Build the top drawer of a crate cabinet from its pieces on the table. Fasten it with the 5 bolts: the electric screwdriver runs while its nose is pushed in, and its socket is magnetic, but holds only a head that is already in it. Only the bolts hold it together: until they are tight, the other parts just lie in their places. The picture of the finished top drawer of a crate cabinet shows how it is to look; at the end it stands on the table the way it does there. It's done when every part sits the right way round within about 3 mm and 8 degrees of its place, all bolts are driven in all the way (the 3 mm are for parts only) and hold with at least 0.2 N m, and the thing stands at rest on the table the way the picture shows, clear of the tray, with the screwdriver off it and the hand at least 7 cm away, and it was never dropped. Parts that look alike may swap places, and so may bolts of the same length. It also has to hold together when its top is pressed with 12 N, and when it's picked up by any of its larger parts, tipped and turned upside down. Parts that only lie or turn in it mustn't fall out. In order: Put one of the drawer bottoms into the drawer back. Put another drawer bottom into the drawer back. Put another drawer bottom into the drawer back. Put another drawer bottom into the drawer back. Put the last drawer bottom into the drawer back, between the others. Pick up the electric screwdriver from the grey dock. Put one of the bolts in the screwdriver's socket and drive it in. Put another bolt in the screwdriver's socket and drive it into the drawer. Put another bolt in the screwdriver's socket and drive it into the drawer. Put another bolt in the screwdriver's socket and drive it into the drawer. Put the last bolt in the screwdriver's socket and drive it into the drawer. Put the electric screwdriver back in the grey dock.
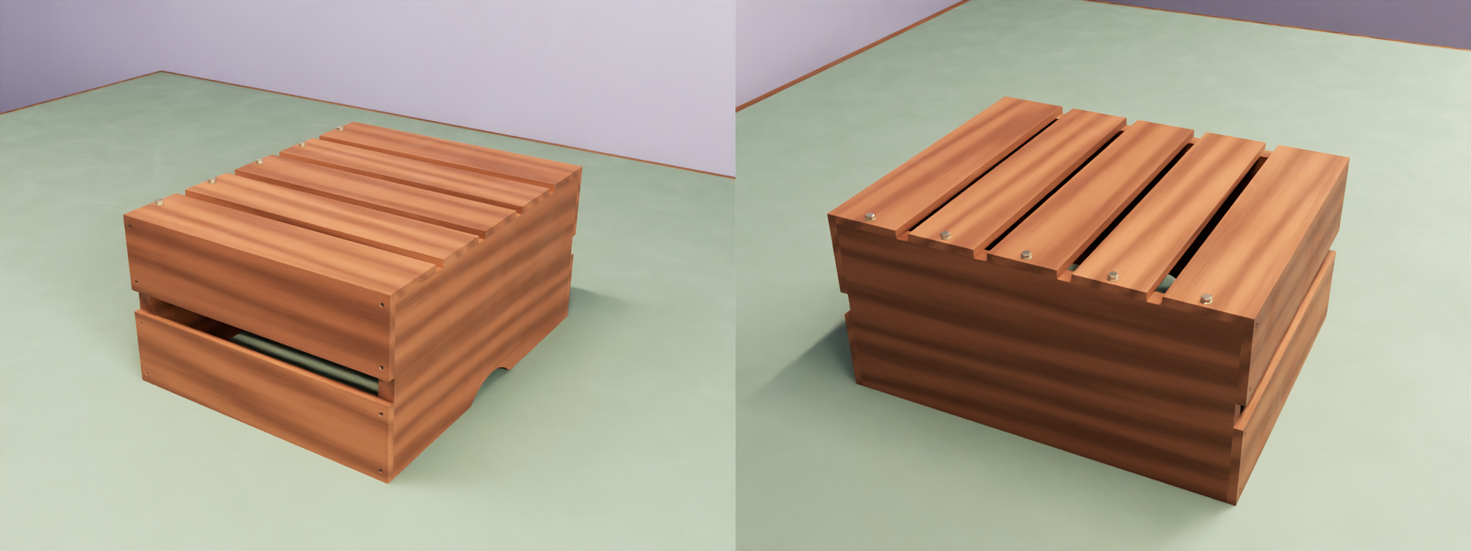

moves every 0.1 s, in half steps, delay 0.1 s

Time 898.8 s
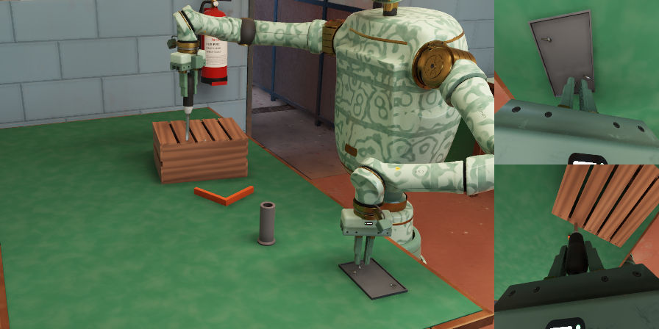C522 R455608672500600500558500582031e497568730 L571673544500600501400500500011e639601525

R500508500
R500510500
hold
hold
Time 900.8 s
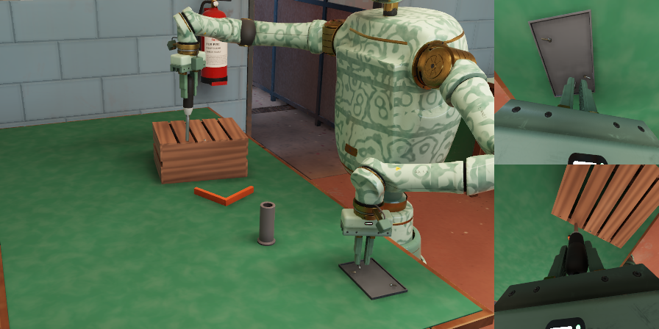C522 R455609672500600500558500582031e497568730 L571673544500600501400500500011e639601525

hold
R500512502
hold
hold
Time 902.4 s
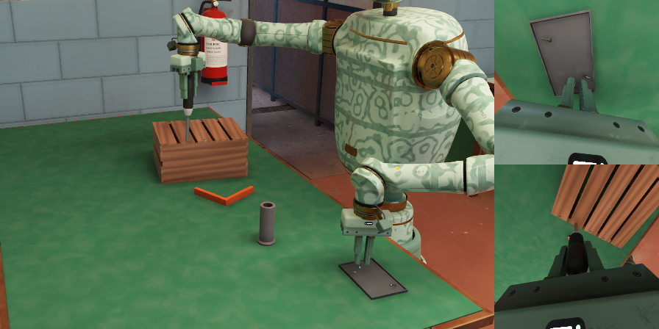C522 R455610672500600500558500582031e497569730 L571673544500600501400500500011e639601525

hold
hold
hold
hold
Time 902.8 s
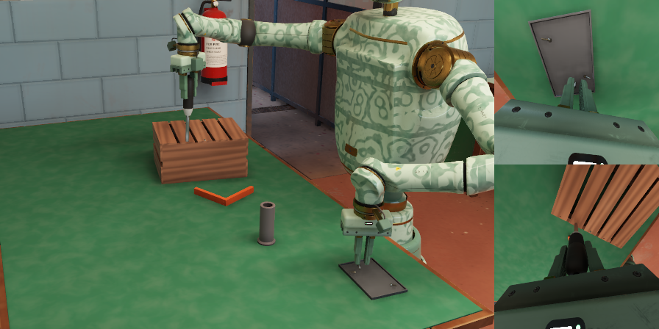C522 R455610672500600500558500582031e497569730 L571673544500600501400500500011e639601525

hold
hold
R500512500
hold
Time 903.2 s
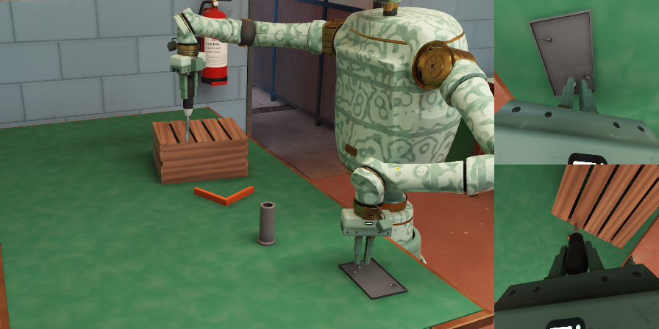C522 R455610672500600500557500582031e497569730 L571673544500600501400500500011e639601525

hold
hold
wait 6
Re501500504
hold
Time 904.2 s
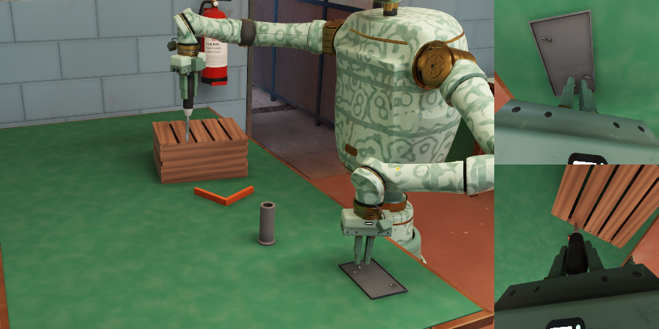C522 R455610672500600500558500582031e497569730 L571673544500600501400500500011e639601525

hold
hold
hold
hold
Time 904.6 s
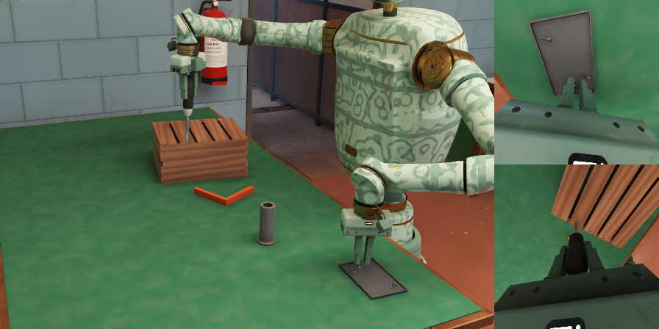C522 R455610672500600500558500582031e497568730 L571673544500600501400500500011e639601525

hold
hold
hold
hold
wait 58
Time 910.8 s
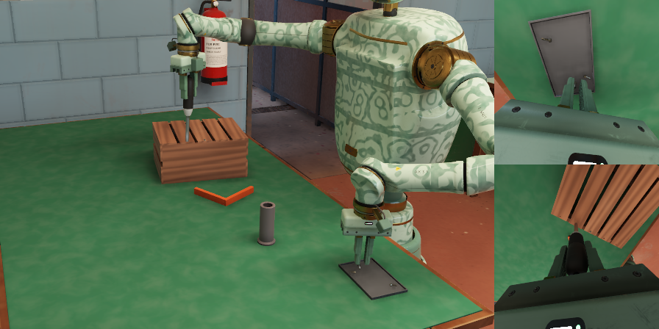C522 R455610672500600500558500582031e497568730 L571673544500600501400500500011e639601525

hold
hold
hold
hold
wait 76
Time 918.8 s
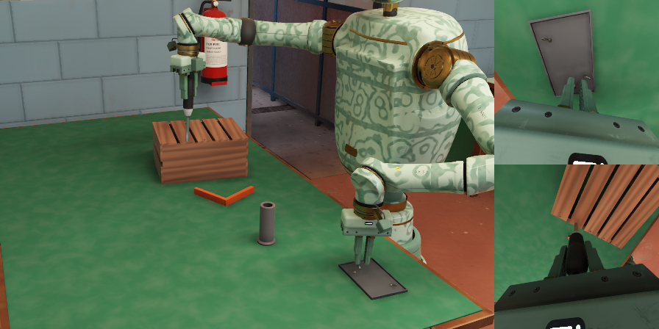C522 R455610672500600500558500582031e497568730 L571673544500600501400500500011e639601525

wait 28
R500504502 L500504502
R500494502 L499510506
R500478500 L501516508
R504464499 L500520510
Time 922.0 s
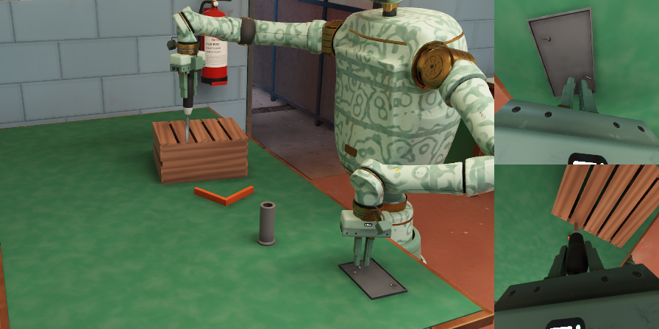C522 R455609672500600500558500582031e497567731 L571674544500600501400500500011e639602526

R512446490 L501520508
R524448477 L501518506
R538462461 L501512504
R552476449 L502506502498500500497
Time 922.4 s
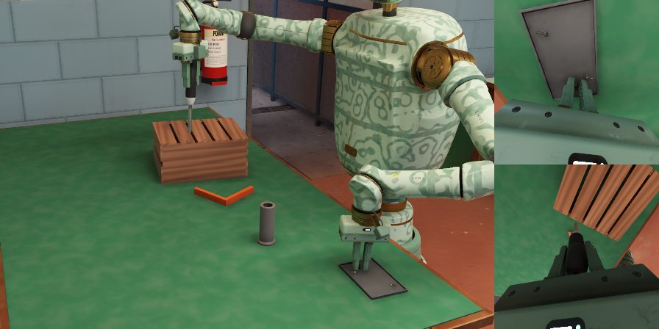C522 R459600669500600500558500582031e497562729 L571679546500600501400500500011e638605527

R564486439 L502502500500500500506
R573492432 L500500500500500500497
R576496427 L500500500
R576498425
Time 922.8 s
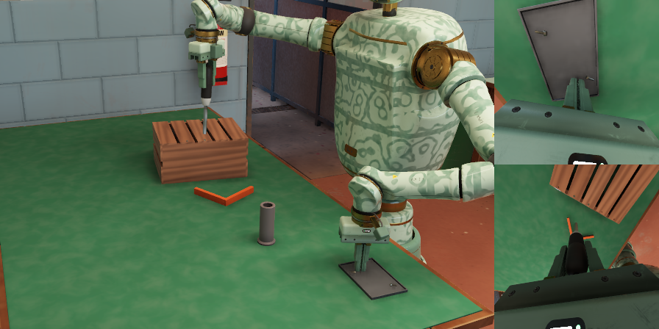C522 R472597656500600500558500582031e495558724 L571679546501600500400501500002e638605527

R577500423
R577500423
R574498424
R574498426
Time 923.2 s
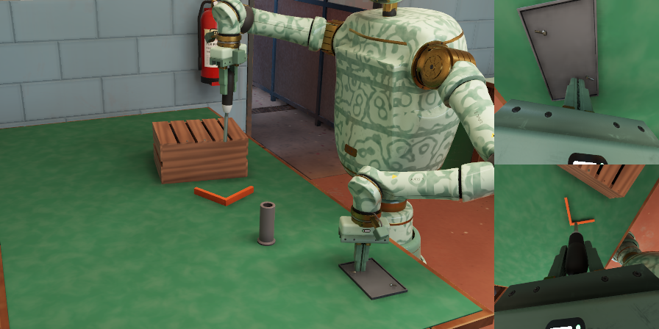C522 R489598639500600501558500582031e494555713 L571679546501600500400501500002e638605527

R574498426
R576500425
R576500425
R574500426e513494417
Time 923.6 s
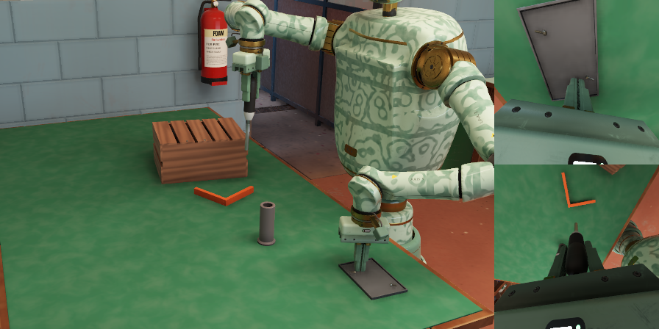C522 R505598624500600501558499582031e494551698 L570679546501600500400501500002e638606527

R572498426
R572498426
R574500426
R574498426
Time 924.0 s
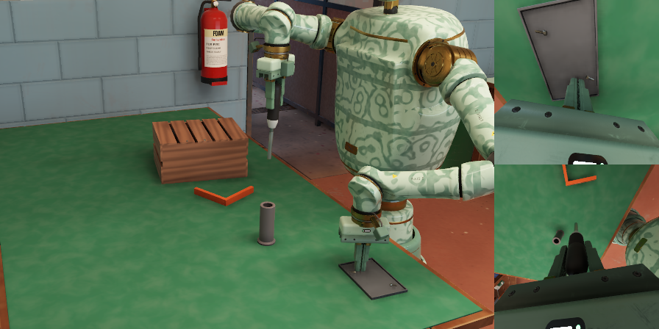C522 R520598608500600501558499582031e498549680 L571679546501600500400501500002e638605528

R574498426
R574500428
R567500433
R558500442
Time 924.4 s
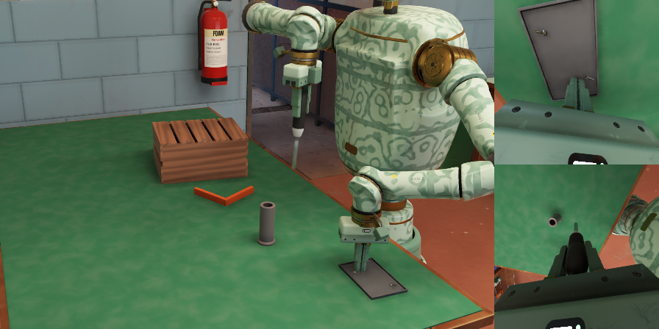C522 R534598595500600501558499582031e507547662 L571679546501600500400501500002e638605528

R541500458
R524498473
R510496489
hold
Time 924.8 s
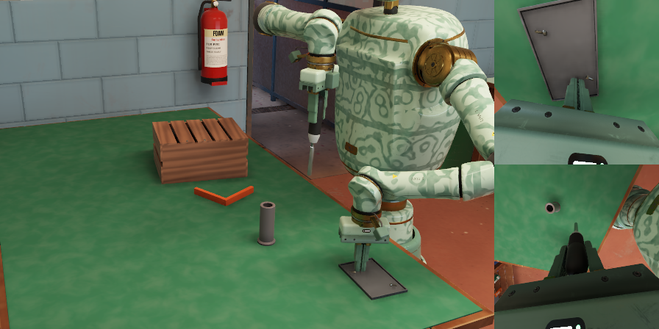C522 R544599585500600501558499582031e514546652 L571679546501600500400501500002e638605528

hold
R500498500
hold
hold
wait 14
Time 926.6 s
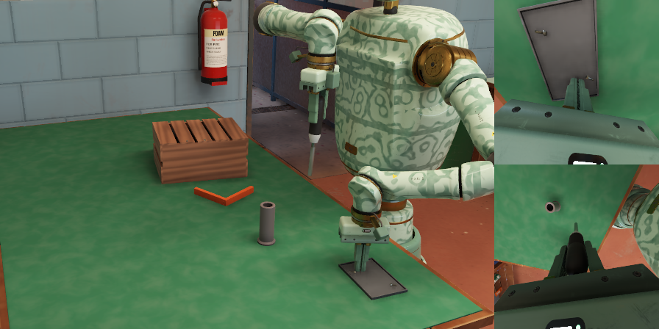C522 R544599585500600500558500582031e514547652 L571679546501600500400501500002e638605528

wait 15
L502496500
L502490500
L500482500
L500474502
L495468503506498503500
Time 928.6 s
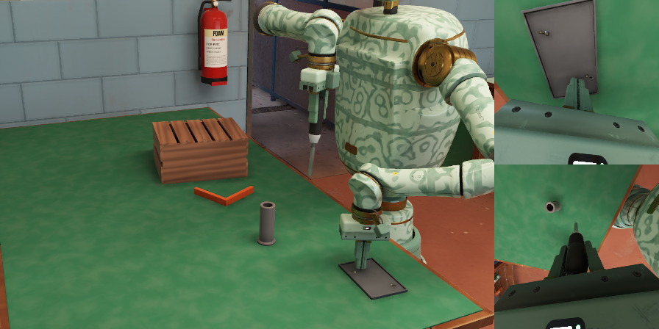C522 R544599585500600500558500582031e514547652 L571677546501600500400501500002e638604527

L491466507512496504500
L484466514519494507500
L477470519527492510500
L470472524534490513500
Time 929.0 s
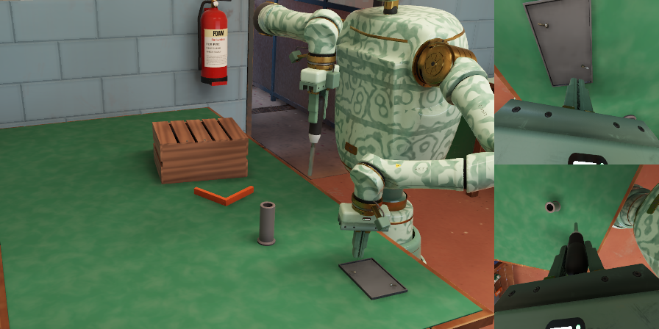C522 R544599585500600500558500582031e514547652 L568670548496599511400497496002e639600525

L465474527540488516500
L463474529544488517500
L465472533546488515500
L466470535546488515500
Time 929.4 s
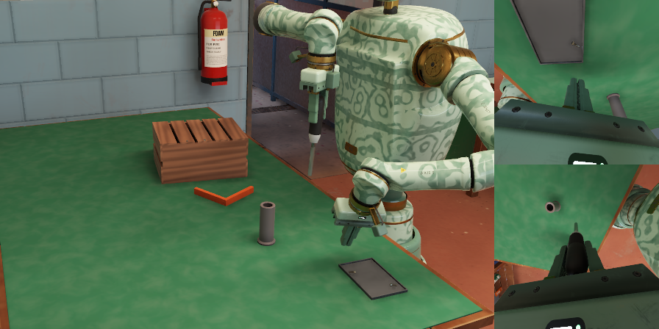C522 R544599585500600500558500582031e514547652 L561664554483591538402488486002e640598525

L470472538544488515500
L474472538545490513500
L477470541547490511500
L479468543547492511500e503534521
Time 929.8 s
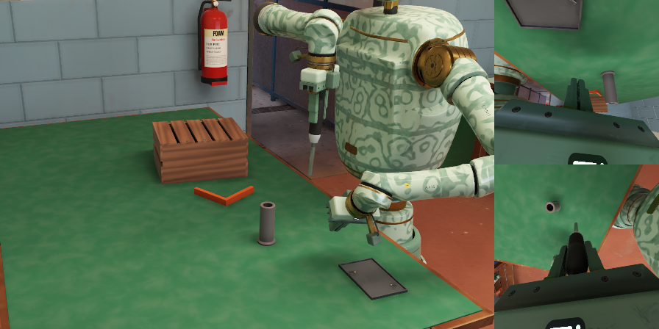C522 R544599585500600500558500582031e514547652 L554658561471571564405485473002e641601526

L479468541547492511500
L479466541547492509500
L480466539547494509500
L480466539547496509500
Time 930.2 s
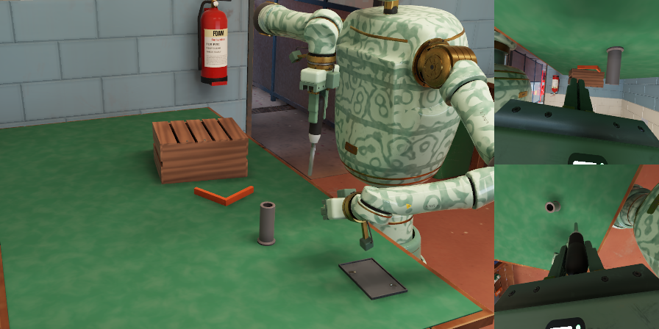C522 R544599585500600500558500582031e514546652 L550651570462543582408489463002e641608531

L480468537547496509500
L480470537543496509500
L480472535538498506500e484546538
L482478538530500505500e485548542
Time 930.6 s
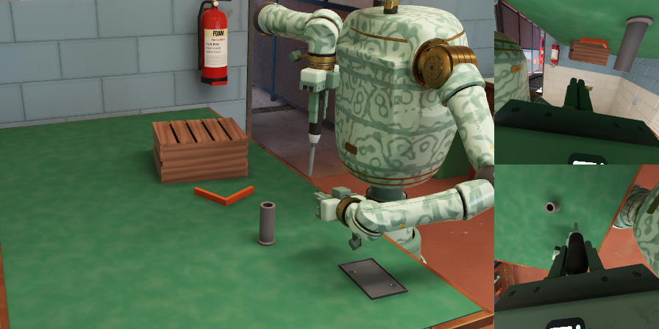C522 R544599585500600500558500582031e514546652 L545645578458512590409496458002e638617537

L482484540520500503500
L484492538510500502500
L485496534504500501500
L488498526
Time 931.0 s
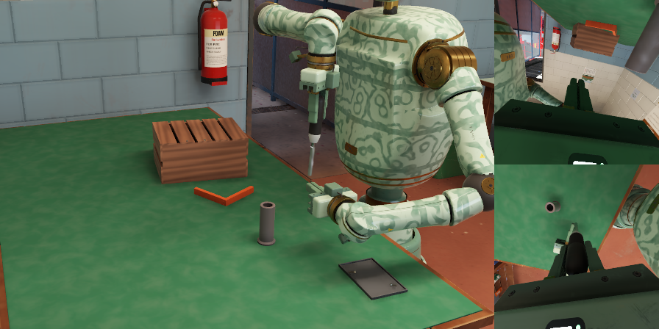C522 R544599585500600500558500582031e514547652 L541642586458500591409500458002e635624544

L491500519
L496500510
hold
hold
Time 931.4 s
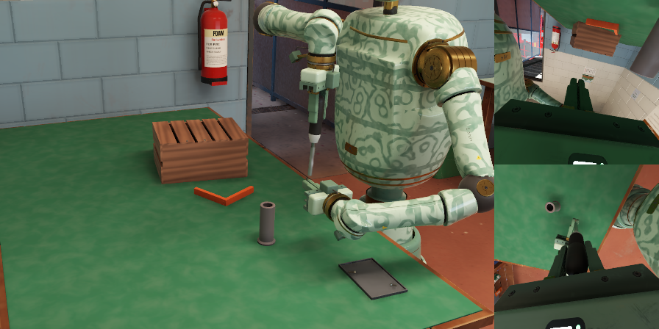C522 R544599585500600500558500582031e514547652 L540642589458499591409500458002e633626545

hold
hold
hold
hold
hold
hold
L500498502
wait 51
R497498504
R495500507
R493504509
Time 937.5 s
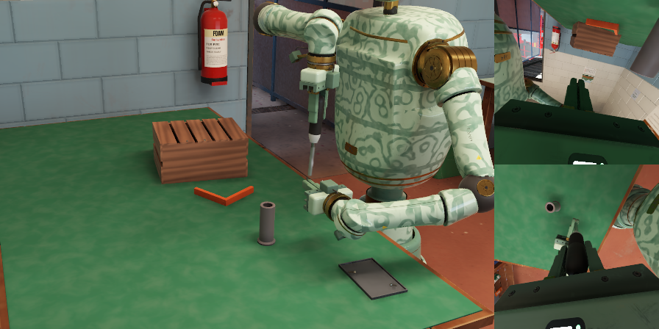C522 R543599585500600500558500582031e514547652 L540642589458500591409500458002e633626545

R493506509
R495506505
R500506502
R502506500
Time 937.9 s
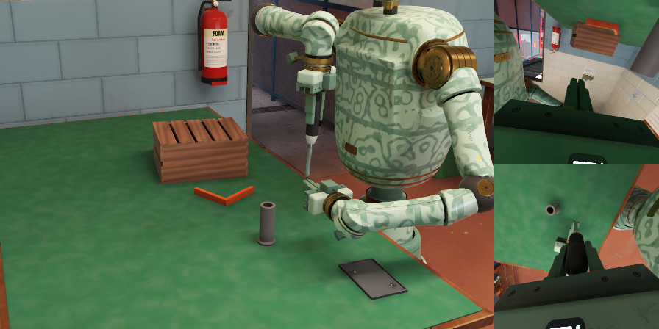C522 R542600586500600500558500582031e513548653 L540642589458500591409500458002e633626545

R502506500
R502506500
R500508502
R500510502
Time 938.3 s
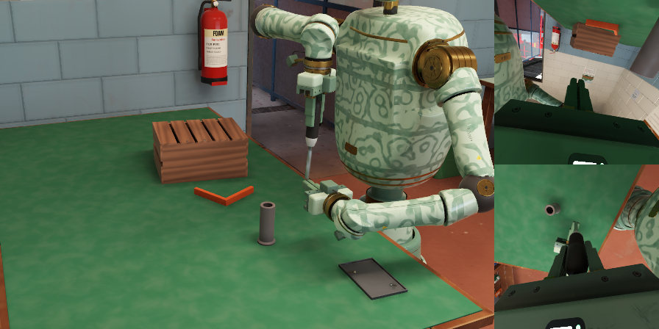C522 R542602586500600500558500582031e513549653 L540642589458500591409500458002e633626545

R500512500
R502512500
R500512500
hold
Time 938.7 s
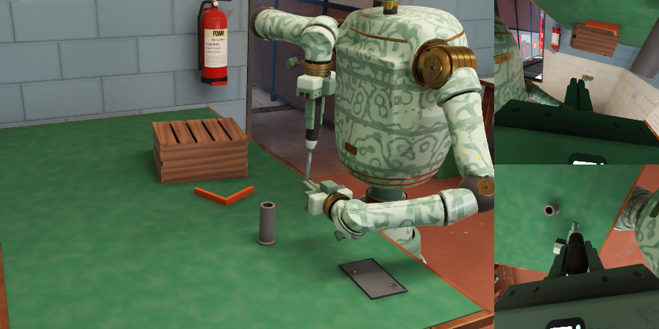C522 R542604586500600501558499582031e512550653 L540643589458500591409500458002e633626545

hold
R500500500
R500496500 L500494500502500502506
R500494500
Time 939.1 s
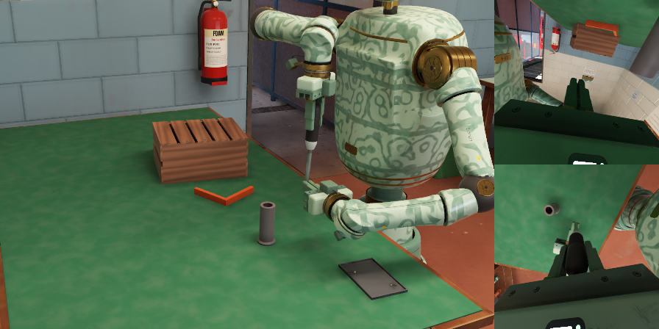C522 R542604586500600501558499582031e512550653 L540643589458500591409500458002e633626545

R500494502
L502498502
hold
hold
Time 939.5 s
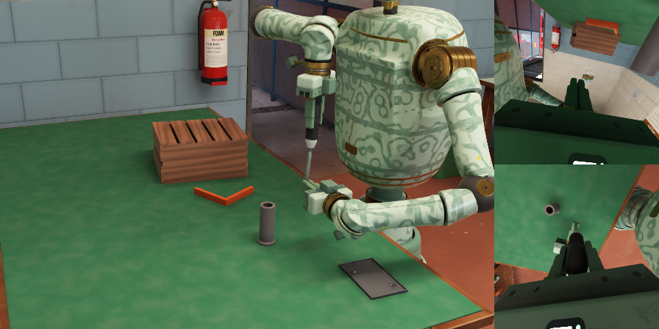C522 R542603586500600500558500582031e512549653 L540642589458499591409500458002e633626545

hold
hold
hold
hold
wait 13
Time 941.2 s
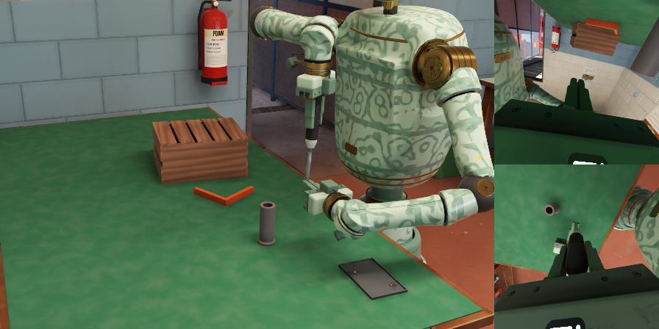C522 R542603586501600500558499582031e512549653 L540642589458499591409500458002e633626545

hold
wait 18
R502498500500500502500
hold
hold
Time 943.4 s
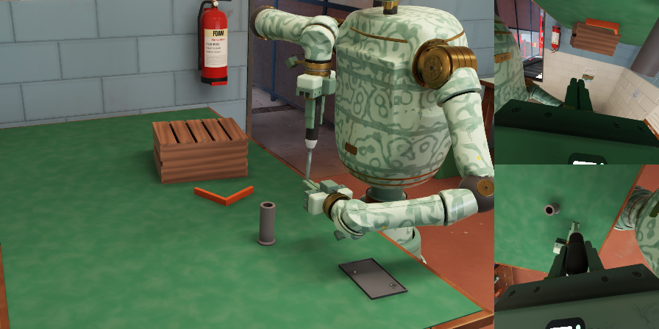C522 R542603586500600501558499582031e512549653 L540642589458499591409500458002e633626545

hold
hold
L502500500500500500514
L502500500500500500509
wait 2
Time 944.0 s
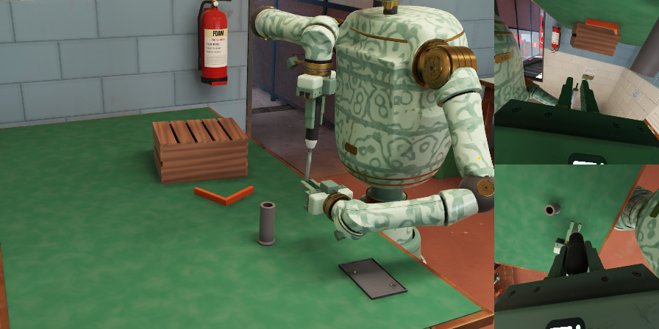C522 R542603586500600500558500582031e512549653 L540642589458499591409500458013e634626545

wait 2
R500496500
R500494502 L500498498
R500490502 L503498492
R502482502 L508500485
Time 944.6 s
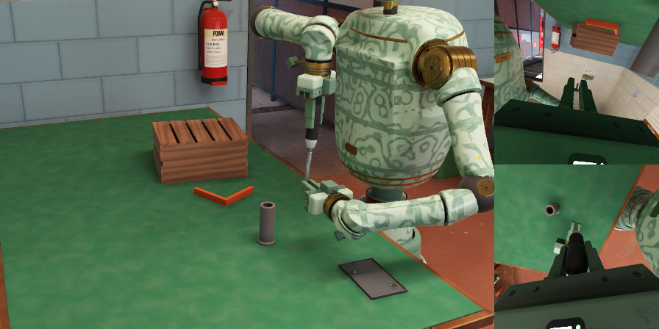C522 R542603586500600500558500582031e512549653 L540642589458499591409500458011e634626545

R502476500 L512500478
R495472505 L514502472493500505500
R486472514 L517506470482502509500
R470478526 L517512468469504517500
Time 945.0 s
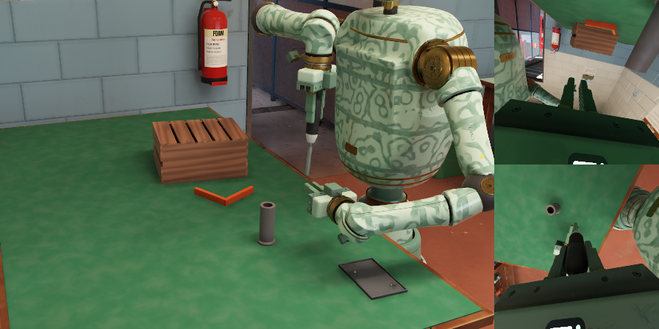C522 R542599586500600500558500582031e513546654 L541642585458500591409499458011e635624544

R456484538 L515518466456506526500e512484488
R437490551 L515524466444510532500
R428496562 L515526468438514535500
R421500565 L515526468433522538500
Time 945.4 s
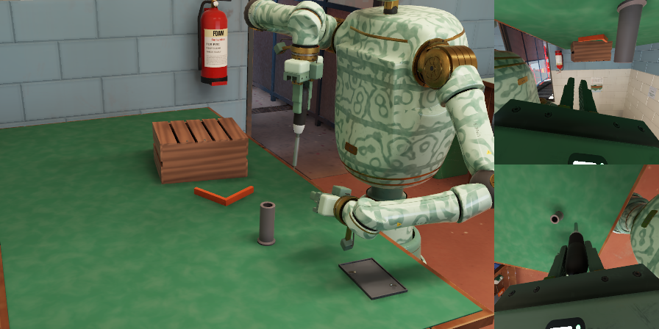C522 R532595594500600500558500582031e507545663 L545646577460521589410470467011e638621540

R421500565 L515526466432526536500
R423500565 L516526462434532534500
R425498567 L518526460437536531500e500488488
R423498567 L518526460437540529500
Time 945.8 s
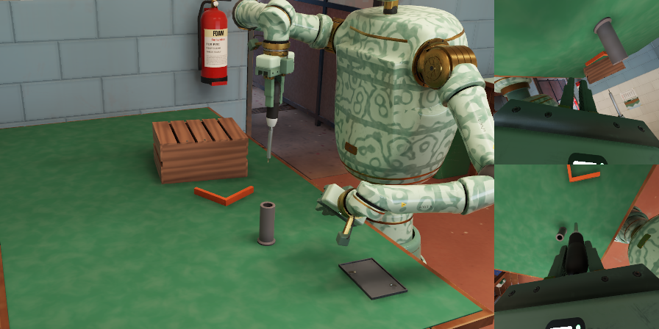C522 R516596607500600500558500582031e499547678 L549652569466553578420440506011e639616537

R423498567 L518528462437544525500
R423498565 L518524462440548521500
R425500565e488522563 L518522460443552515500
R423500567 L521522459444556512500e485492492
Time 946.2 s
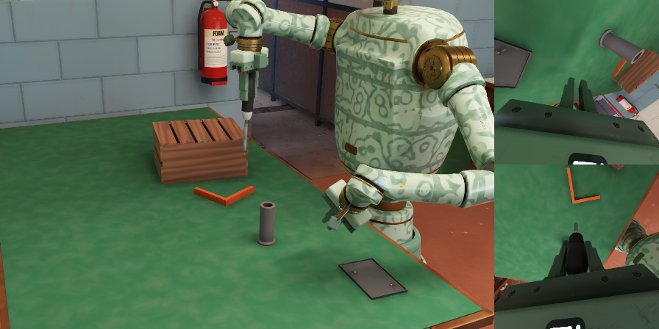C522 R499596621500600500558500582031e494550694 L552658561475578557443441557011e639614534

R421500567 L520522461446558508500
R419496566 L520520461449560504500
R421500567 L521524459450562498500
R421498565 L518522460456558495500
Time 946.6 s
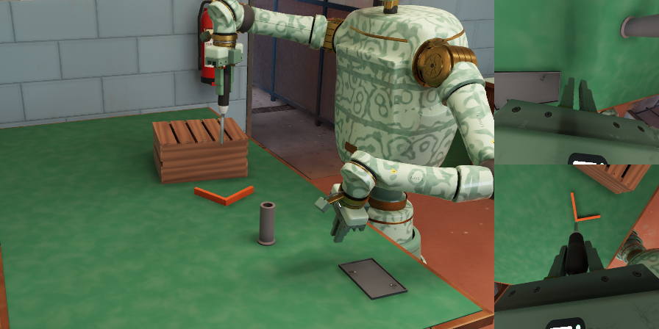C522 R482596635500600500558500582031e493554706 L557663552489595530479469593011e636612533

R425500563 L516520464462552494500e486508502
R427502564 L514522474471540493500
R425500565 L511524483481528495500
R421498565 L505524493490514496500
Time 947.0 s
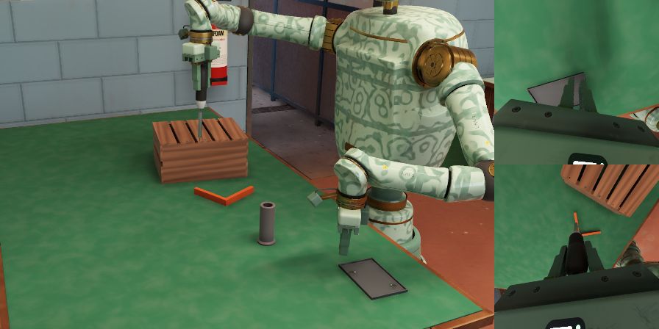C522 R466597649500600500558500582031e494557715 L560667545499600504516496599011e633613532

R423500563 L502522498
R435502557 L502518500498500500500
R446502550 L502512500
R460506536 L502506500500500500500
